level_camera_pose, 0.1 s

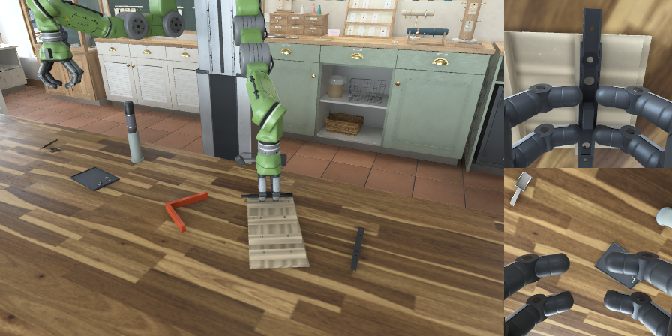R -646 309 1223, 0 100 0, 100 0 -1, 26, tips 18 -21 130, 18 21 131, -18 21 131, -18 -21 130. L 39 553 890, -1 100 1, -3 -1 100, 9, tips 19 13 129, 18 -12 128, -18 -13 128, -18 13 128. Base. Camera 589, -1 46 89, 100 1 0
R338577556500600500600500499026t500500500i500500500m500500500r500500500 L510638473499600501497499600009t500500500i500500500m500500500r500500500 B500500500

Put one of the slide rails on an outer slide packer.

L510640472500600501497499600000t500498499i500504498m500505498r500494497
